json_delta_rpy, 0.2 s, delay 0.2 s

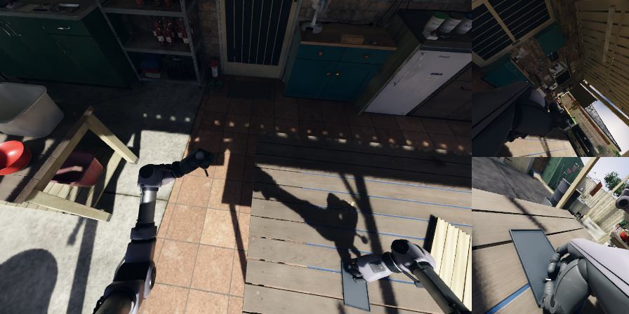R 164 -510 767, 0 1 -100, -36 93 0, 5, tips 16 32 108, 22 61 110, 5 44 74, -11 40 66, -27 38 60. L 517 73 1071, -35 -93 11, -94 34 -7, 0, tips 35 -63 103, 21 -37 69, 5 -36 68, -11 -33 63, -26 -33 57. Base. Head 0 60. Camera 227 0 1619, 50 0 -87, 0 -100 0

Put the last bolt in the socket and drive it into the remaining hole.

{"right": {"position": {"x": 0.9, "y": 0.5, "z": -4.1}}}
